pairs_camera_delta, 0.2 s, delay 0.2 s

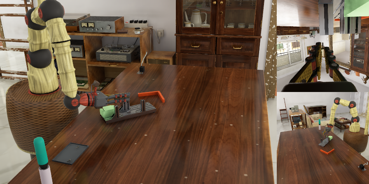R -65 23 1686, 88 -7 47, -46 -33 82, 6. Base. Camera 809, -4 -92 -39

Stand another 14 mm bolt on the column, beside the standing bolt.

position x=-3 y=+2 z=+6 rotation rx=+0.1 ry=+0.0 rz=+0.0 grip=+1 | base forward=+0 left=+0 turn_left=+0.0
